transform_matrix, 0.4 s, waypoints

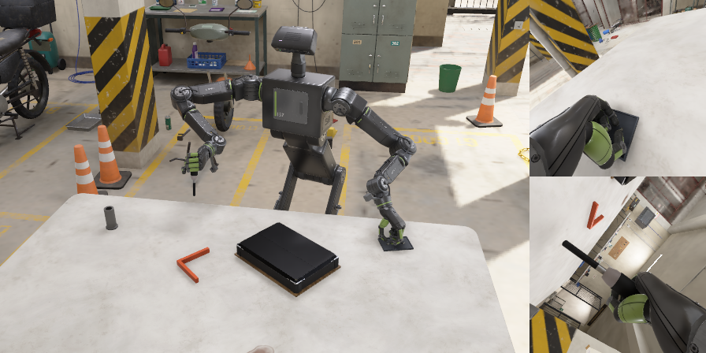R 562 -269 230, 77 -64 0, 64 77 0, 0, tips 35 62 104, 20 36 69, 6 35 71, -9 31 65, -22 31 61. L 390 543 6, 29 -6 -96, -22 -98 0, 2, tips 17 -34 106, 19 -59 107, 7 -43 74, -10 -40 66, -21 -39 59. Base. Camera 2012 857 1147, -78 -40 -47, -45 89 -1
right matrix: -0.001 0.638 0.770 0.562 0.000 0.770 -0.638 -0.269 -1.000 -0.001 0.000 0.230; gripper: 0.000; thumb: 0.035 0.062 0.104; index: 0.020 0.036 0.069; middle: 0.006 0.035 0.071; ring: -0.009 0.031 0.065; little: -0.022 0.031 0.061
left matrix: 0.932 -0.222 0.286 0.390 -0.212 -0.975 -0.064 0.543 0.293 -0.001 -0.956 0.006; gripper: 0.002; thumb: 0.017 -0.034 0.106; index: 0.019 -0.059 0.107; middle: 0.007 -0.043 0.074; ring: -0.010 -0.040 0.066; little: -0.021 -0.039 0.059
base: 0.000 0.000 0.000

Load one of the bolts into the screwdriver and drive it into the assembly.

right matrix: -0.003 0.636 0.772 0.561 0.006 0.772 -0.636 -0.268 -1.000 0.002 -0.006 0.231; thumb: 0.035 0.065 0.102; index: 0.019 0.047 0.062; middle: 0.006 0.044 0.054; ring: -0.009 0.042 0.049; little: -0.020 0.041 0.050
left matrix: 0.933 -0.221 0.285 0.390 -0.213 -0.975 -0.057 0.543 0.290 -0.007 -0.957 -0.001; middle: 0.006 -0.043 0.073
